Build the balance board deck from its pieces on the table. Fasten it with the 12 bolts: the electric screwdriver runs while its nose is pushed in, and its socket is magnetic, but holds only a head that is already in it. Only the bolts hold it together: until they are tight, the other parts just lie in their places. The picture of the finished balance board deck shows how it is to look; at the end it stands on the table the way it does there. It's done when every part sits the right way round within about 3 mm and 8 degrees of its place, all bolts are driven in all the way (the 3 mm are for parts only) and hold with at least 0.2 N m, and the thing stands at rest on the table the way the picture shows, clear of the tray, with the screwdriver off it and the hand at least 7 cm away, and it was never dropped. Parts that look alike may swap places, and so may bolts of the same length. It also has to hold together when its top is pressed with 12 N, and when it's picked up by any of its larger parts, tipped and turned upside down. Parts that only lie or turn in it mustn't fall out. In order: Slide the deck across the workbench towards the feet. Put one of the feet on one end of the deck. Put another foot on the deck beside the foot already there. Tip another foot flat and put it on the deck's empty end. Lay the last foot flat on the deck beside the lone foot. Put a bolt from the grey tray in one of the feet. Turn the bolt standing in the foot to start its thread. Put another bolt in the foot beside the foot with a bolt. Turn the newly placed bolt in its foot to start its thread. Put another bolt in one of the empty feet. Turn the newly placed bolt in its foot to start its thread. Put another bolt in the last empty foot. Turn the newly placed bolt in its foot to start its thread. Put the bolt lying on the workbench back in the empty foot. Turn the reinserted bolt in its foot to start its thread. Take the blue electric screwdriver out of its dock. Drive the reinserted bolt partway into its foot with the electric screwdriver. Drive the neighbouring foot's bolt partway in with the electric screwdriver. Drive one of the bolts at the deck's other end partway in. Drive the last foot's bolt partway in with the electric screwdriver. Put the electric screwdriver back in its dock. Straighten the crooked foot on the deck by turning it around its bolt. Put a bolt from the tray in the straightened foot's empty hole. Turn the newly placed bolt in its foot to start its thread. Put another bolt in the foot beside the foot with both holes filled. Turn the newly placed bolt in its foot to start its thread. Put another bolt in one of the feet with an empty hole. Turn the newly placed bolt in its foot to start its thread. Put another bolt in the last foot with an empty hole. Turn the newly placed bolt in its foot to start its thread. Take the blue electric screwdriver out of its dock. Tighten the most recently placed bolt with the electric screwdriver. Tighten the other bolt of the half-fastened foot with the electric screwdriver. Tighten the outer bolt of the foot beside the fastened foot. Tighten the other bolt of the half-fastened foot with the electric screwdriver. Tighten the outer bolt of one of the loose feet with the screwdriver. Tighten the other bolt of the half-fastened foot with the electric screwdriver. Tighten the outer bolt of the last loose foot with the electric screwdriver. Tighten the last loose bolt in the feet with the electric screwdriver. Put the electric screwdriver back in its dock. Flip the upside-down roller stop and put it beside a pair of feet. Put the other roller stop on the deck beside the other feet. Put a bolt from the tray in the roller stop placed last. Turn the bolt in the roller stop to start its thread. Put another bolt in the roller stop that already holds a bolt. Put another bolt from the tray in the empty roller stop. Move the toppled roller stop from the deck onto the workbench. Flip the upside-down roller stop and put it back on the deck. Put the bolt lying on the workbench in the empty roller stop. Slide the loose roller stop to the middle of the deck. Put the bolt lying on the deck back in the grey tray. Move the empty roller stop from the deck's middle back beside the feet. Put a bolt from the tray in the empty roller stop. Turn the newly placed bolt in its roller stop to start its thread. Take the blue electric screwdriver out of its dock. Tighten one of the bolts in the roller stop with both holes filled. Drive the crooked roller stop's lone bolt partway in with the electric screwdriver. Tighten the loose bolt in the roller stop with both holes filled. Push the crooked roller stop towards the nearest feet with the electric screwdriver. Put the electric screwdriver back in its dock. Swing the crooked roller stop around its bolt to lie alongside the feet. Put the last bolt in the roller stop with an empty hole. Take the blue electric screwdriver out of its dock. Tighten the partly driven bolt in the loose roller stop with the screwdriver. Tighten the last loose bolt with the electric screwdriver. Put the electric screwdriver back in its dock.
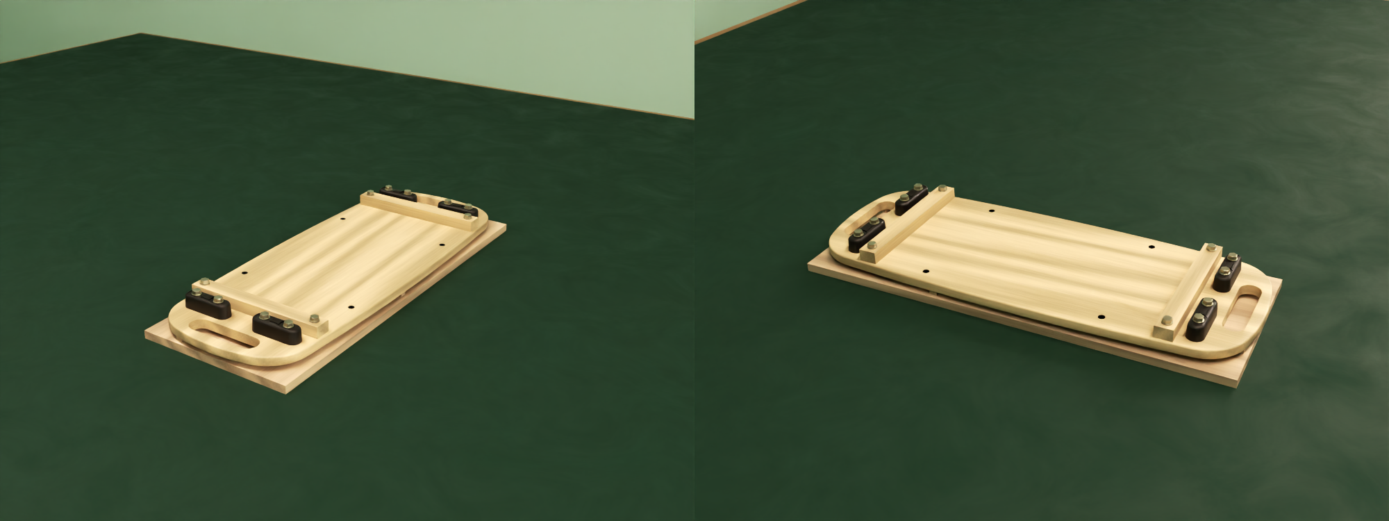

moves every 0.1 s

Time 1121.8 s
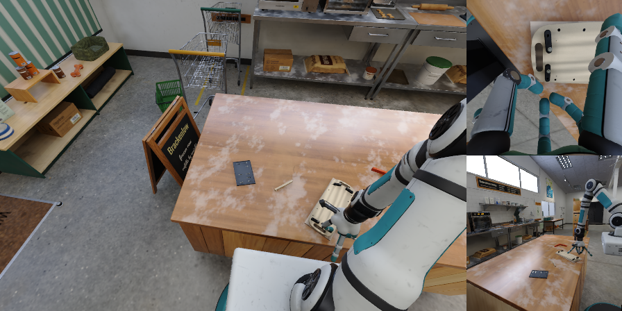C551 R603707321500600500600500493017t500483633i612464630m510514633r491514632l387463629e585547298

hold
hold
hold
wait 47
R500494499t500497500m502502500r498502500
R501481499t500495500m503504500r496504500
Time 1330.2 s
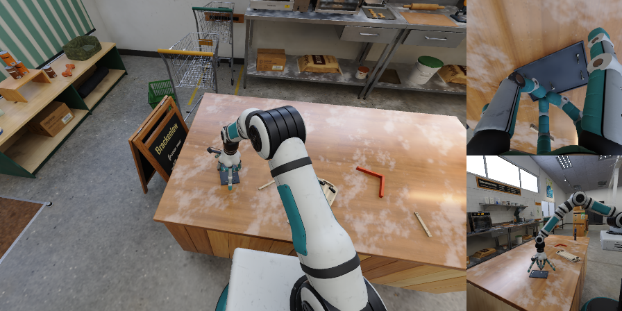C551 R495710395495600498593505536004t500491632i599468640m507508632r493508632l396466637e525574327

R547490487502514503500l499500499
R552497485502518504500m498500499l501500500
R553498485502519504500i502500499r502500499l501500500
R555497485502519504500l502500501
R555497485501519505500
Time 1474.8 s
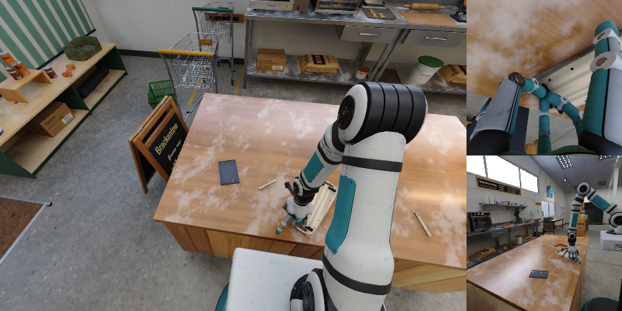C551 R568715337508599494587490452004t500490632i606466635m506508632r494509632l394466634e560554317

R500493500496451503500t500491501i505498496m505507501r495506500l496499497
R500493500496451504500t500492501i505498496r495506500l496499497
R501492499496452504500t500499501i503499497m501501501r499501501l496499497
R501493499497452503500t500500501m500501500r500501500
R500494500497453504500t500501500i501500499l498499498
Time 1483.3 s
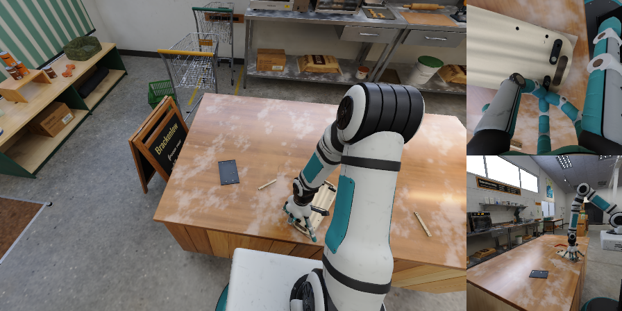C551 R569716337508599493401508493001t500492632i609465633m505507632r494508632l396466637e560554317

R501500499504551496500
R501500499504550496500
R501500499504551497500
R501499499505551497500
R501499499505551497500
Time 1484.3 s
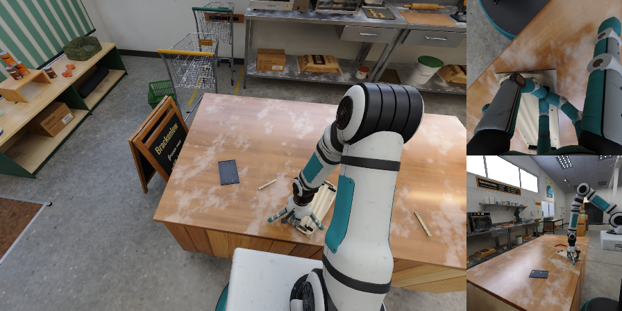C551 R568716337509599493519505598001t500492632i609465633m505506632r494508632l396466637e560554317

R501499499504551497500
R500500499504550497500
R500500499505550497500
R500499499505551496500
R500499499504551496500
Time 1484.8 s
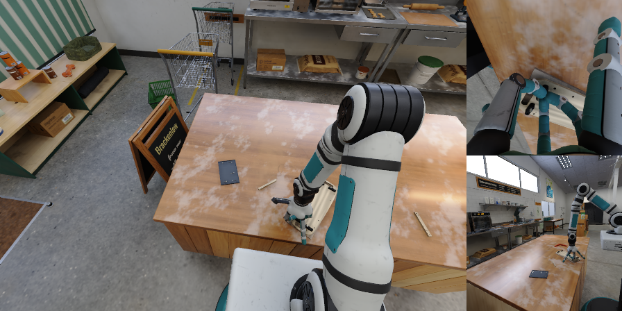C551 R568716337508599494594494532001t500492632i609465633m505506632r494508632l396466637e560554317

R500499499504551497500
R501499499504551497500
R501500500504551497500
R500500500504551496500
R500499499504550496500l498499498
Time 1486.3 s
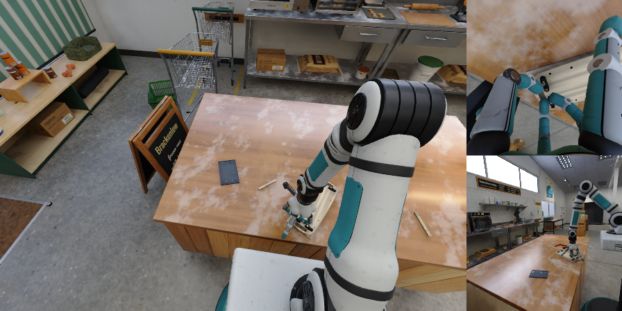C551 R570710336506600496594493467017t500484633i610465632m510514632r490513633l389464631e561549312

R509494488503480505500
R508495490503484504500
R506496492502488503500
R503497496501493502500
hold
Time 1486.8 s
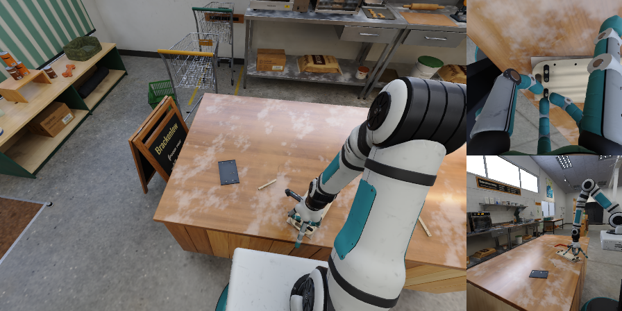C551 R573708332500600501600500493017t500484633i610465632m510514632r490513633l388464630e566546307

hold
hold
hold
hold
hold
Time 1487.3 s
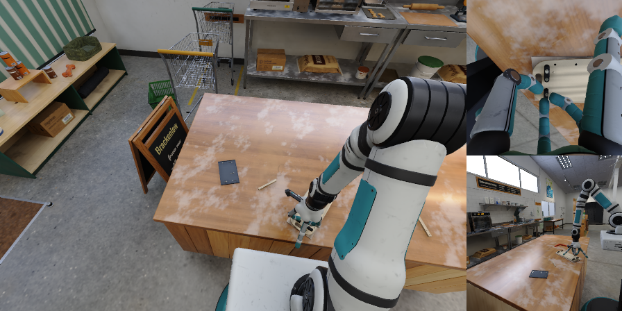C551 R573708332500600500600500493017t500484633i610465632m510514632r490513633l388464630e566546307

hold
hold
hold
hold
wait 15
R498500501500496500500
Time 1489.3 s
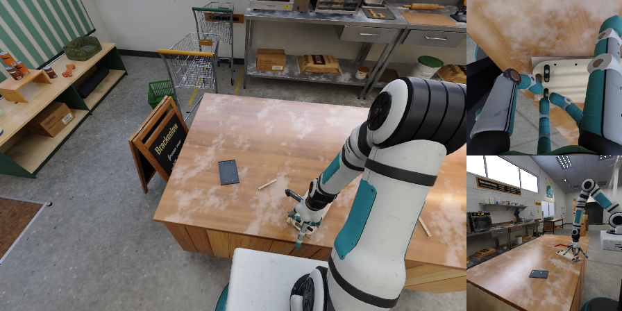C551 R572708332500600500600500494017t500484633i610465632m510514632r490513633l388464630e566546307

R487500511500480500500
R476500521500464500500
R471500526500457500500
R471500527500456500500
R472499527500457500500
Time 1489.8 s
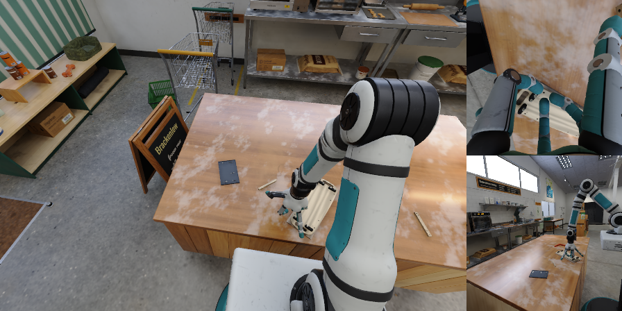C551 R559708344501600500581500559017t500484633i610465632m510514632r490513633l388464630e557548311

R472499526500457501500
R472499525500457501500
R473499525501456501500
R472499526501456501500
R472499527500457501500
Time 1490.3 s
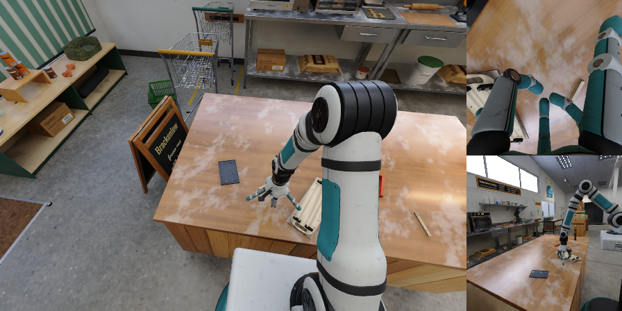C551 R544708359500600500512500599017t500484633i610465632m510514632r490513633l388464630e547552316

R473499527500457500500
R473499527500457500500
R472499526500456501500
R472499526500456501500
R473499526501457500500
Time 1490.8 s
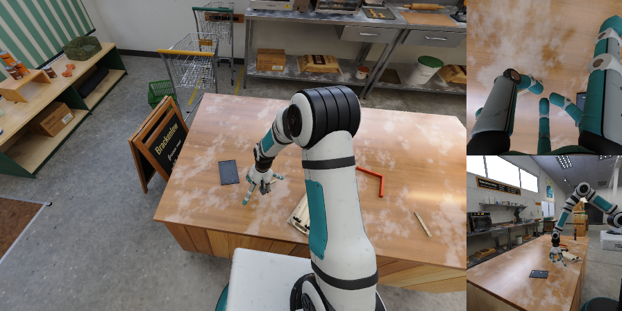C551 R528708373500600500436501577017t500484633i610465632m510514632r490513633l388464630e539558320

R473500526501457500500
R473500525500456501500
R473500525500457501500
R473500526500458500500
R473501526501460500500
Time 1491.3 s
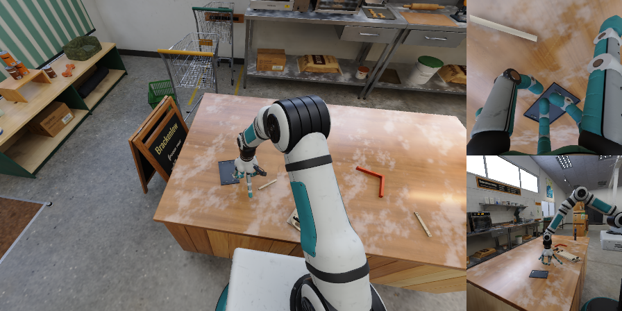C551 R513708388501600500400501507017t500484633i610465632m510514632r490513633l388464630e531566325

R473504525501469501500
R475508523500479501500
R478511520500489500500
R482511516
R488508510
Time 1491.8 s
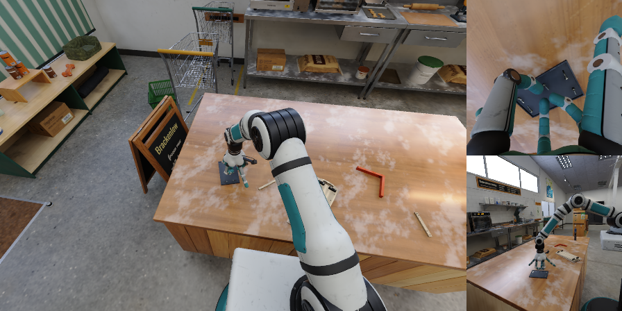C551 R501714399501600499402501480017t500484633i610465632m510514632r490513633l388464630e525578330

R494504506
R498500502501500501500
hold
R501499499
hold
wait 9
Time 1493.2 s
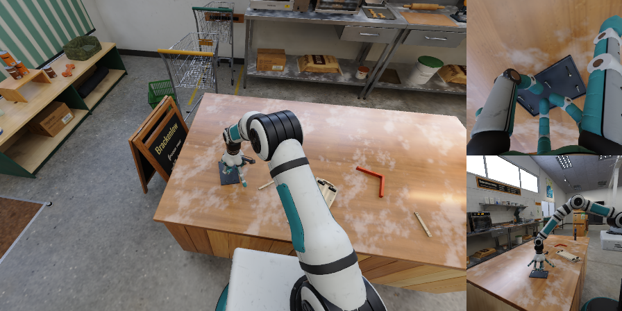C551 R500715400500600500402500480017t500484633i610465632m510514632r490513633l388464630e524581331

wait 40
R501501499500500499500
R502508496501500497500
R502514495501500496500
R502513496501500497500
R501509497
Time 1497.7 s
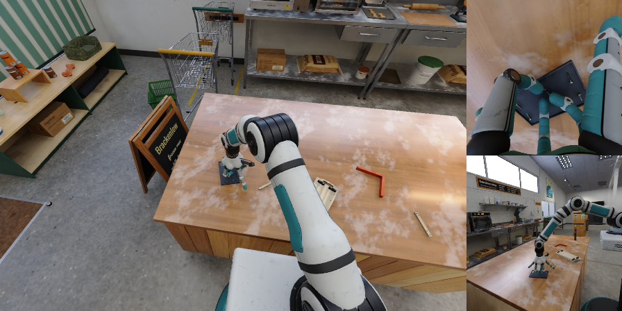C551 R501720399505600501402505480017t500484633i610465632m510514632r490513633l388464630e523584331

R501507498
R501505499
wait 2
Rt500498501
Rt500498502
hold
Rt500500502i502499498m499498500r501498500l499500499
R500500499500500500500t500503501m497496500r503496500
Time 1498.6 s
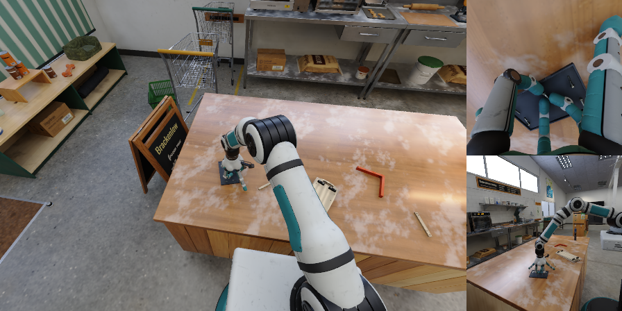C551 R501722399505600501402505480016t500485632i611465631m509513632r491513633l388464630e522585332

Rt500504501
Rt500504501m497496500r503496500l498499498
R501497499t500501499m499499499r501499499l498499498
Rt500502498i499500501m498498498r502498498l501500501
R501501499i497501503l504501503
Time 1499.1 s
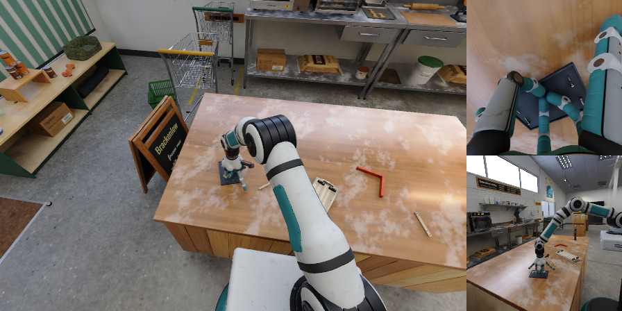C551 R501721399505600501402505480007t500489631i610464631m507509632r493509632l388464630e522585332

Ri496501504m498498499r502498499l505502505
R501499500i496501504l505501504
R501495500l506502504
R500492499i498501502
R500490499t500501500i498501502l504501503
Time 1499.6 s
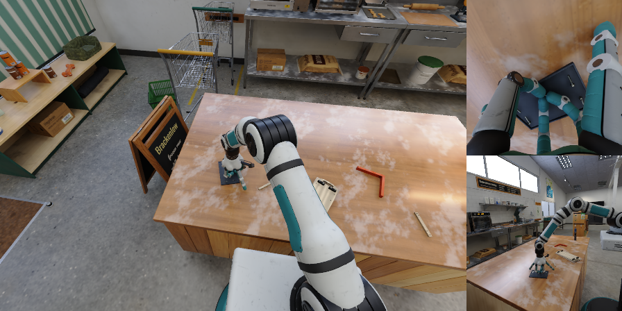C551 R501721399505600501402505480005t500490631i605466636m507508632r493508632l396466637e522584332

R500491499i497501502l505502503
Ri499500501
R501498498
Rm498498498
hold
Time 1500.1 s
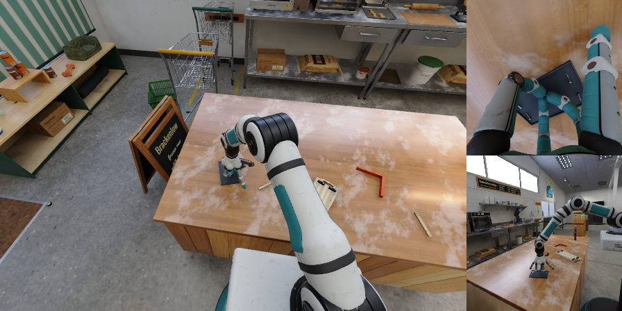C551 R500719399505600501402505480004t500490631i603467638m507508632r493508632l402468640e522583331

Rr502499498
hold
hold
Rm498499499
hold
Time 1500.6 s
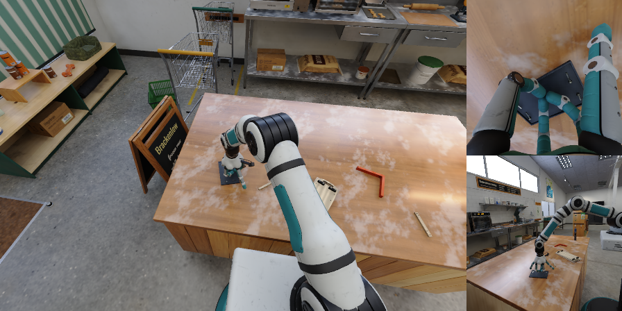C551 R501719399505600501402505480004t500490631i603466638m507508632r493508632l402468640e522583331

hold
Rt500501500
Rm497500499
hold
Rr503499499
hold
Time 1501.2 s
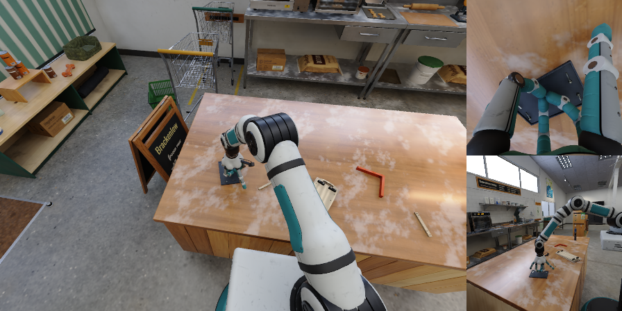C551 R501719399505600501402505480004t500491631i603466638m507508632r493508632l402468640e522583331

hold
R501496499
R503487496i501500499l499500500
R507477492500501500500i502499498l498499499
R513470488501504500500l498499499
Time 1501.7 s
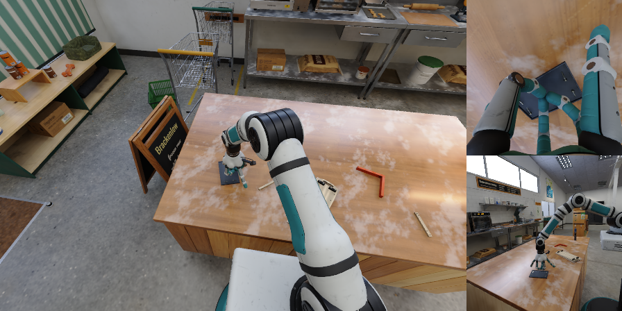C551 R502712397505600501402505481004t500491631i602467638m507508632r493507632l401468640e524578329

R519471483501509501500i504499497l498499499
R521479480500522502500r503500499l498499498
R522489479500534503500i505499496l498499498
R521496479500542503500
R521498479500545504500l498499499
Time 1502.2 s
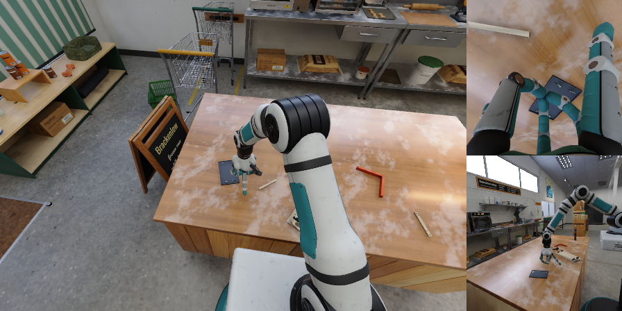C551 R513705386501600501407501536004t500491631i605466637m507508632r493508632l399467638e530565323

R521499478500546504500
R521499478499546504500
R521499479498545503500t500500501
R521499480497545503500
R521499479497545504500l499500500
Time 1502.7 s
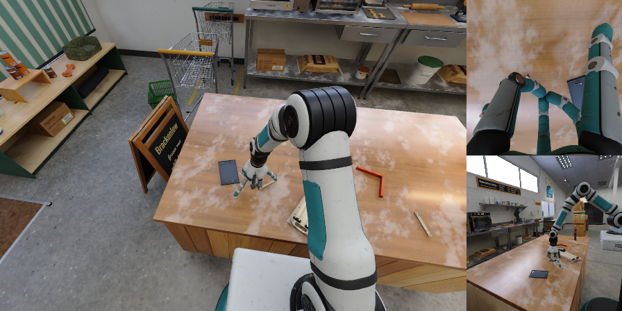C551 R524705375494600500466498594004t500491632i604467637m507508633r493508632l397466637e538558320

R522498479496546504500
R522499479496546503500
R522500479495545503500l497499497
R522500477495544504500t500500499
R522500476496544505500m497500499
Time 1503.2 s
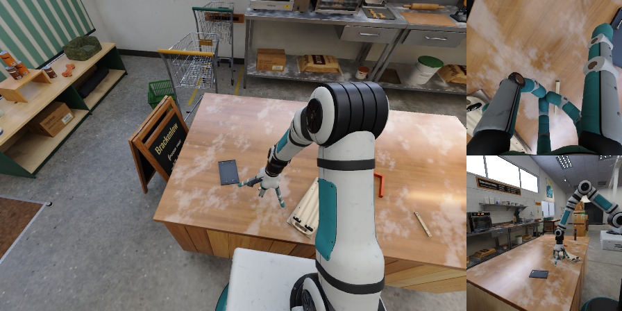C551 R535705364487599500549507587004t500491631i604467637m507508633r493508632l397466637e546553317

R524500475497543507500
R525500474499540509500m498499499r502499499
R524499477501533510500
R522499479501526510500
R521499480501524510500
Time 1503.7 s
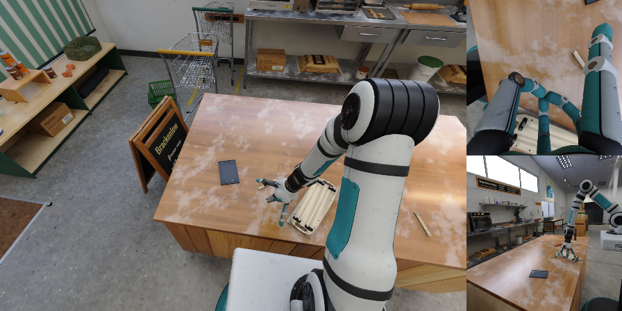C551 R547705352473595511589521541004t500491631i604467637m507508633r493507633l397466638e558549312

R521500477501525512500
R523500475502527515500
R527500474502528517500
R529500472500530520500
R530501470499530523500
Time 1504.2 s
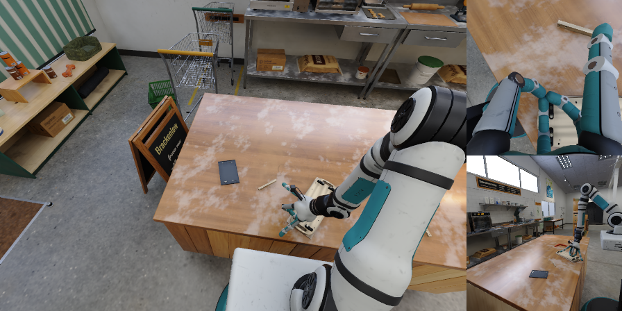C551 R560705339455584532587549493004t500491631i604467637m507508633r493507632l397466638e578551308

R529501469498528525500
R529501469496526525500
R530501470496522522500
R529501470496517518500
R526501473497509511500
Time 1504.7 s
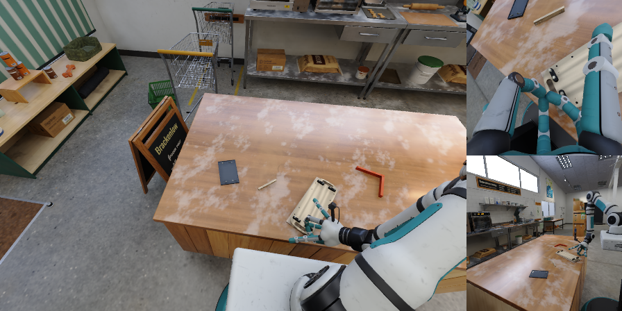C551 R576705324442565549551576460004t500491631i604467637m507508633r493507632l397466638e608562294

R521502478499503504500
R514501486
R508500491
hold
hold
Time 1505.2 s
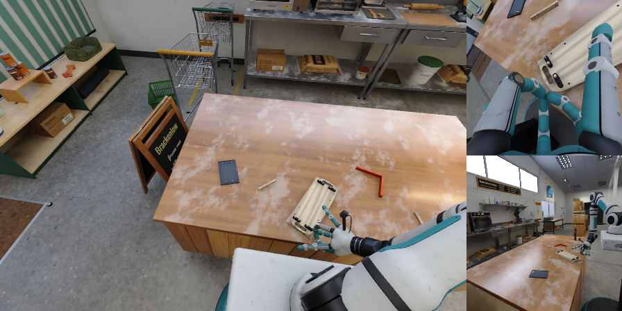C551 R581706318441564549550577459004t500491631i604467637m507508633r493507632l397466638e615564286

R500499500499500500500
hold
R499500500500500500500
R499500500
hold
R500499499
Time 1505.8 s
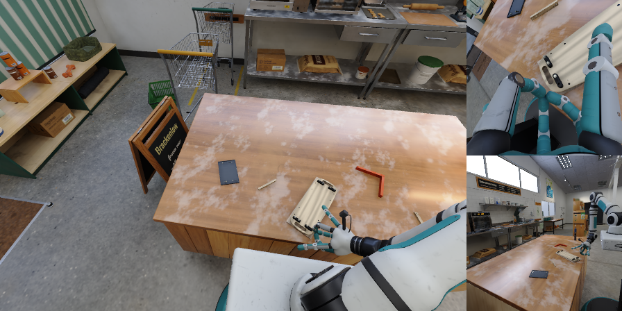C551 R582706318441564549550576459004t500491631i604467637m507508633r493507632l397466638e614564286

hold
hold
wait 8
R499500505
R497503516
R496506522
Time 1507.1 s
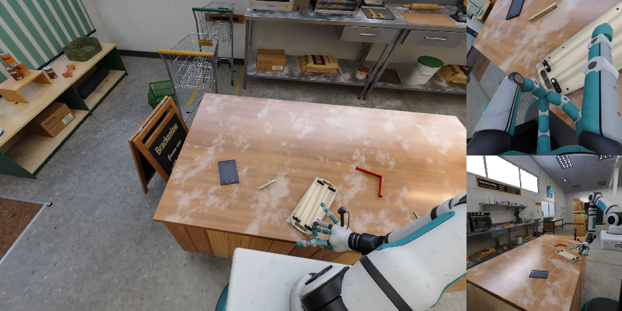C551 R581706322441564549550576459004t500491631i604467637m507508633r493507632l397466638e614564289

R496509518
R498510511
R499512503
R501510500501501500500
hold
